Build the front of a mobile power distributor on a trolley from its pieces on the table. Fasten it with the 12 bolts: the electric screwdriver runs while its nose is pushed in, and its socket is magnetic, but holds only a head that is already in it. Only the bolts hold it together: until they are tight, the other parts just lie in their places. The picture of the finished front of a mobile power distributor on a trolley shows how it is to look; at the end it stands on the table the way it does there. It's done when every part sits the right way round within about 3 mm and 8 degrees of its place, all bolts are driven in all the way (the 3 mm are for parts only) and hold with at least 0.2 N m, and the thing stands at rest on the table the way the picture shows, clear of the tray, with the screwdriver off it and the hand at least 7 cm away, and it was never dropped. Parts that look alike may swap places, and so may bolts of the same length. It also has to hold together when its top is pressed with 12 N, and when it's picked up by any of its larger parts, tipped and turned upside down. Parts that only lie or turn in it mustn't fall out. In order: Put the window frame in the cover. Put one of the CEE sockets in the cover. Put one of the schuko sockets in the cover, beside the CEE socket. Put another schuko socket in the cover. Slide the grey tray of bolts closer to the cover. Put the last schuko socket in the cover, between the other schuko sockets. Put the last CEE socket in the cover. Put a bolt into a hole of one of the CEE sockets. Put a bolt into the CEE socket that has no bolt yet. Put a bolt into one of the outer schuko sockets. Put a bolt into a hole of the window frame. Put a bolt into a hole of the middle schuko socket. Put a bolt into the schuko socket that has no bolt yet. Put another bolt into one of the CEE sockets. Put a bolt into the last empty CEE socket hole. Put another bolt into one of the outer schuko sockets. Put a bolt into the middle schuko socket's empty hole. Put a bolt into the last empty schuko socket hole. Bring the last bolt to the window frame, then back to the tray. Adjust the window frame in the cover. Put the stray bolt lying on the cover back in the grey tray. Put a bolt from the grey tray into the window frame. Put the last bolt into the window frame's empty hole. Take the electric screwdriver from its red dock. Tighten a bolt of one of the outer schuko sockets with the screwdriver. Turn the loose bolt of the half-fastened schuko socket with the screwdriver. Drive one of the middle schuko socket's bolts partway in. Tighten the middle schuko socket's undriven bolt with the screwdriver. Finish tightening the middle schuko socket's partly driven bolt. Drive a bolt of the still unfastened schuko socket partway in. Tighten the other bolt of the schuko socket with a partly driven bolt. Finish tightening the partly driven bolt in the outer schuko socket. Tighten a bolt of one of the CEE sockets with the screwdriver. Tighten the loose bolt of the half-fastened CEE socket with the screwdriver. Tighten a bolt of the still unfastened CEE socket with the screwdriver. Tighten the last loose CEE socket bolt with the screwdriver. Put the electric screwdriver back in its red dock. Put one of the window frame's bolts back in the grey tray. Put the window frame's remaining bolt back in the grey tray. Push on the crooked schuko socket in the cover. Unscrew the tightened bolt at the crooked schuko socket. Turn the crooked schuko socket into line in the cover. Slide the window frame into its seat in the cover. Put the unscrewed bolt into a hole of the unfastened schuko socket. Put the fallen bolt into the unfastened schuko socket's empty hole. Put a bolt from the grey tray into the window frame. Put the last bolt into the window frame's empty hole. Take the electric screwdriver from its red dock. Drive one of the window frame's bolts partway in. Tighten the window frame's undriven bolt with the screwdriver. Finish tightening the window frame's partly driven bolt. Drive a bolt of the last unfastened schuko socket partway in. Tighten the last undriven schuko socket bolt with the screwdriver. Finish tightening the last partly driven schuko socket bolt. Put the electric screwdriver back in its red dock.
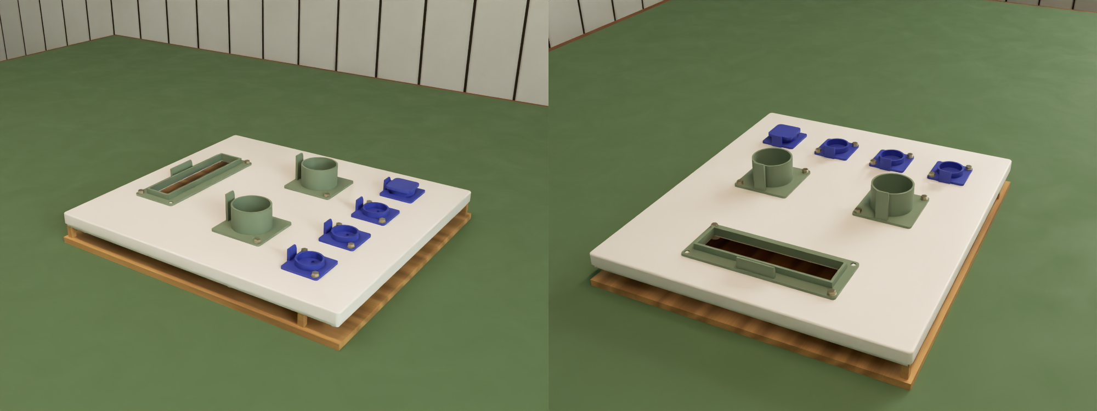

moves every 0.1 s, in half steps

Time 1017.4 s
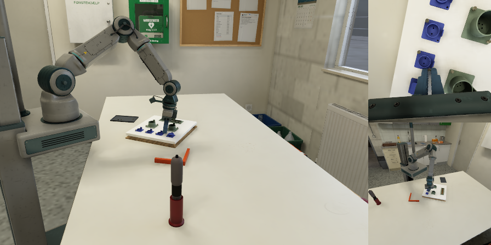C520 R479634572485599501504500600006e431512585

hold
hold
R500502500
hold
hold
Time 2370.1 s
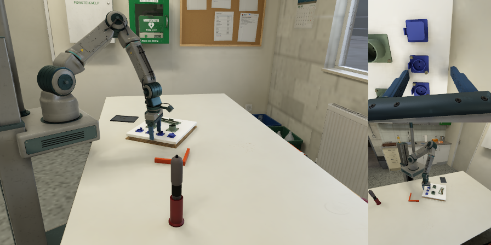C520 R470636566501600508470508405082e423506588

R503504500
R500504500
hold
R500504500
hold
hold
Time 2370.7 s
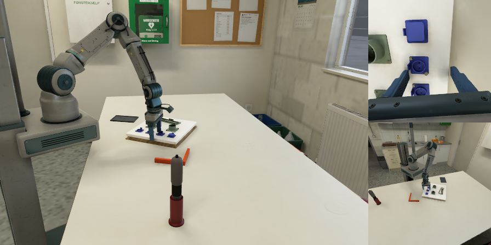C520 R470637566501600508470508405082e423507588

hold
hold
hold
hold
hold
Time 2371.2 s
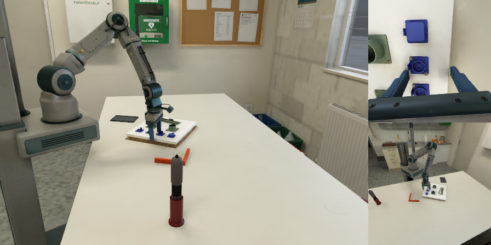C520 R470637566501600508470508405082e424507587

hold
hold
hold
hold
hold
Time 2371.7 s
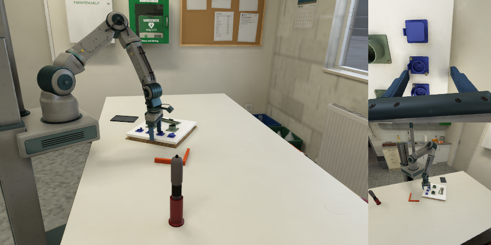C520 R470637566501600508470508405082e424507587

hold
hold
hold
hold
hold
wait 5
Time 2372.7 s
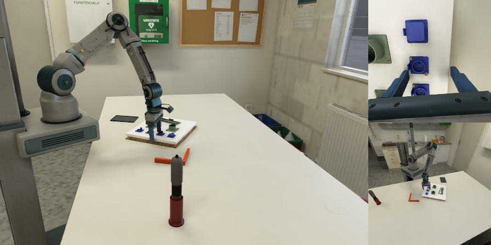C520 R470637566501600508470508405082e424507587

hold
hold
hold
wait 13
R500502500499500501488
hold
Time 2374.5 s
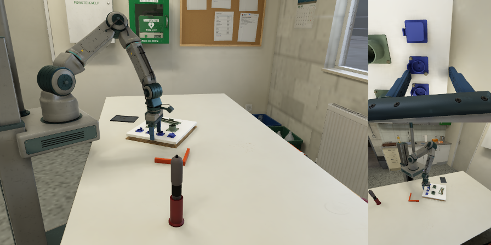C520 R470637566501600508470508405075e424507587

hold
hold
hold
R499504501500498500505
hold
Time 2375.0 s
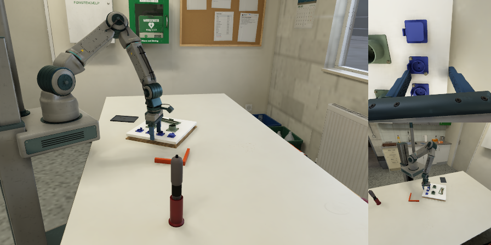C520 R470637566501600508470508405075e424507587

hold
hold
hold
hold
hold
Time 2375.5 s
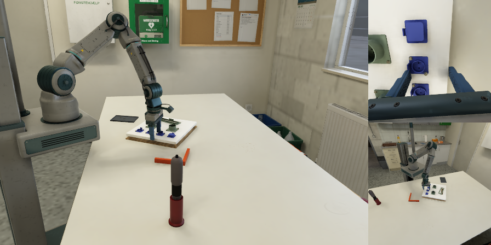C520 R470637566501600508470508405075e424507587

hold
hold
hold
hold
hold
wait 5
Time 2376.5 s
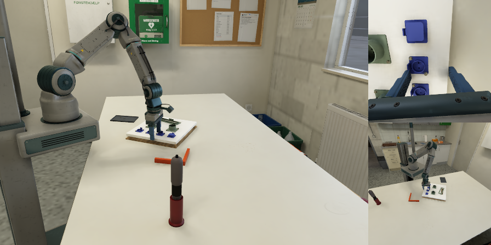C520 R470637566501600508470508405075e423507587

hold
hold
hold
hold
hold
hold
hold
hold
hold
hold
hold
hold
hold
hold
hold
hold
hold
hold
hold
hold
hold
hold
hold
hold
hold
hold
hold
hold
hold
hold
hold
hold
hold
hold
hold
hold
hold
hold
hold
hold
hold
hold
hold
hold
hold
hold
hold
hold
hold
hold
hold
hold
hold
hold
hold
hold
hold
hold
hold
hold
hold
hold
R501504501
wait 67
R501502501
hold
R501500501
hold
hold
hold
hold
hold
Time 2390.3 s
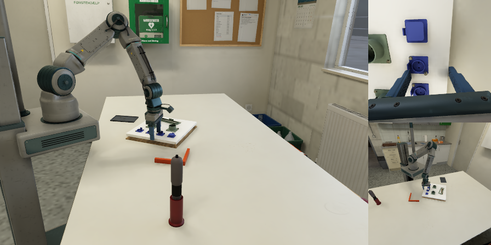C520 R470637566501600508471508405075e424507587

hold
R501500501499500499500
hold
hold
hold
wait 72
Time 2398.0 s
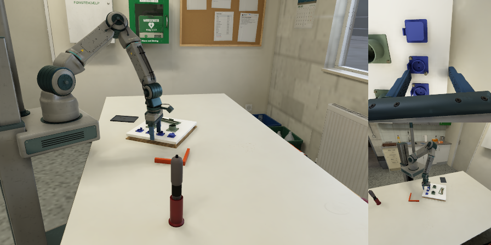C520 R470637566501600508471508405075e423507588

hold
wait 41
R500500500500500500490
hold
hold
R500500503500500500496
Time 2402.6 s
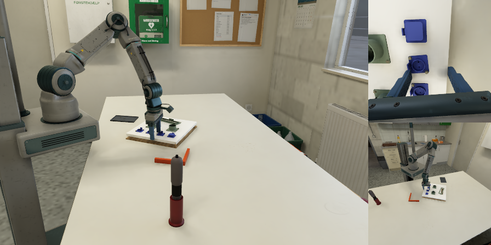C520 R470637566501600508471508405072e423507588

hold
hold
R500500503500500500506
hold
R501500501500500500500
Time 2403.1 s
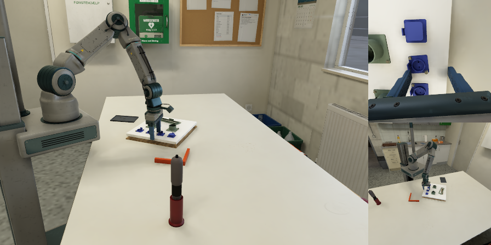C520 R470637566501600507470507405072e423507588

hold
hold
hold
hold
hold
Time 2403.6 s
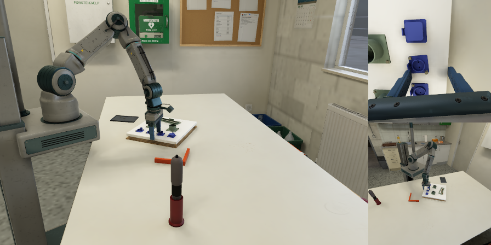C520 R470637566501600507470507405072e423507588

hold
hold
hold
hold
hold
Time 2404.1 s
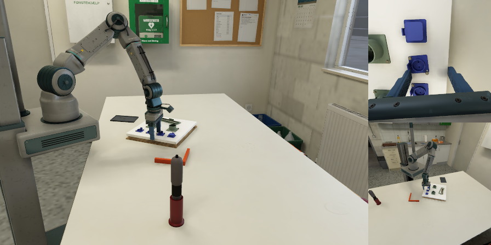C520 R470637566501600507470507405072e423507588

hold
hold
hold
hold
hold
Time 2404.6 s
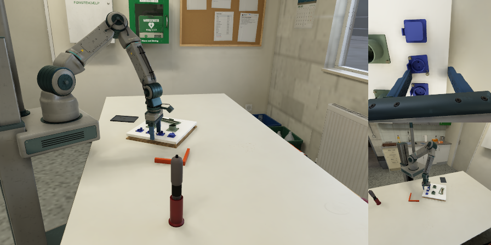C520 R470637566501600507470507405072e423507588

hold
hold
hold
hold
hold
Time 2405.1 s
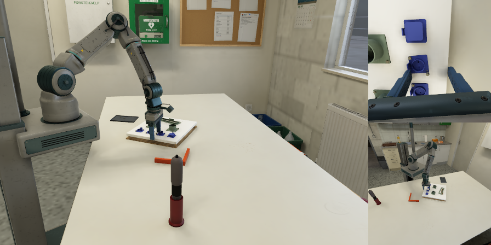C520 R470637566501600507470507405072e423507588

hold
hold
hold
hold
hold
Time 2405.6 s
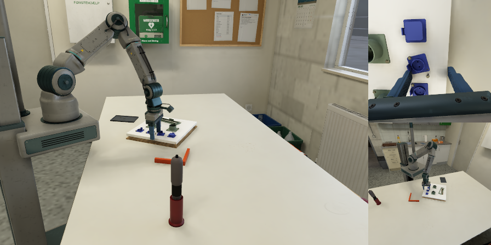C520 R470637566501600507471507405070e423507588

hold
hold
hold
hold
hold
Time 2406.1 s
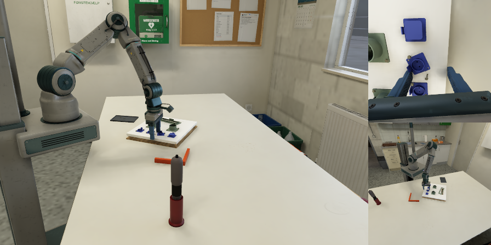C520 R469637566501600507471507405069e423507588

hold
hold
hold
hold
hold
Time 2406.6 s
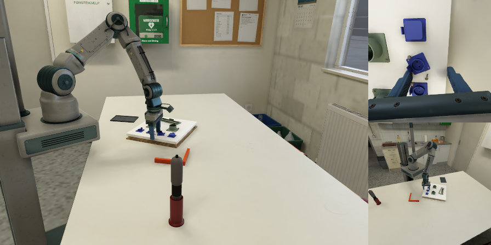C520 R469637566501600507471507405069e423507588

hold
hold
hold
hold
hold
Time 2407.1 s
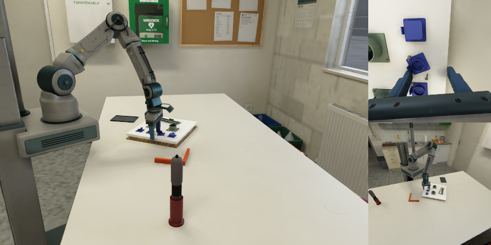C520 R469637566501600507471507405069e423507588

hold
hold
hold
hold
hold
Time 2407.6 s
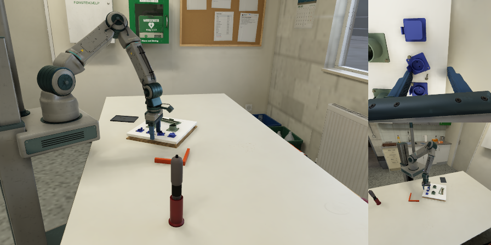C520 R469637566501600507471507405069e423507588

hold
hold
hold
hold
hold
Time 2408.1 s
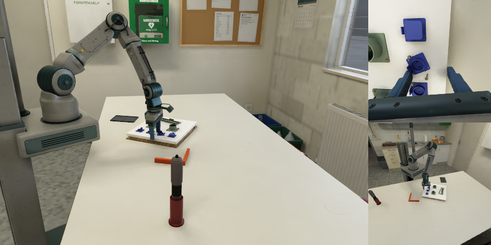C520 R469637566501600507471507405069e423507588

hold
hold
hold
hold
hold
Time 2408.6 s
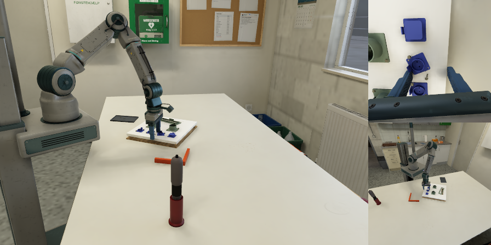C520 R469637566501600507471507405069e423507588

hold
hold
hold
hold
hold
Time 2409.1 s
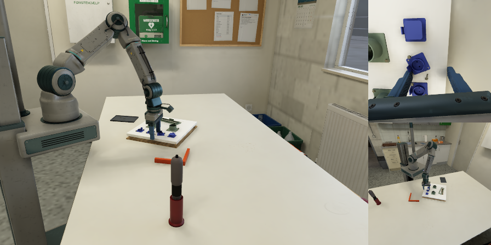C520 R469637566501600507471507405069e423507588

hold
hold
hold
hold
hold
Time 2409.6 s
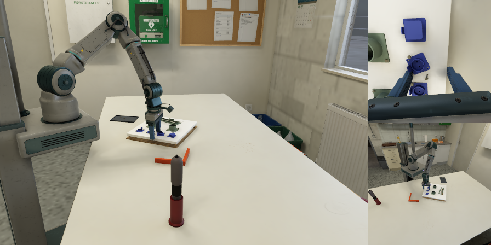C520 R469637566501600507471507405069e423507588

hold
hold
hold
hold
hold
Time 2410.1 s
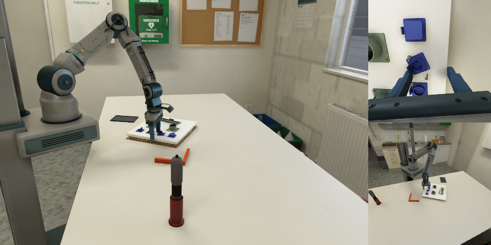C520 R469637566501600507471507405069e423507588

hold
hold
hold
hold
hold
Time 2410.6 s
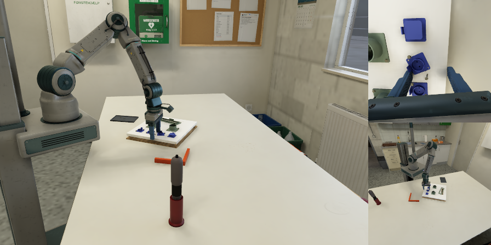C520 R469637566501600507471507405069e423507588

hold
hold
hold
hold
hold
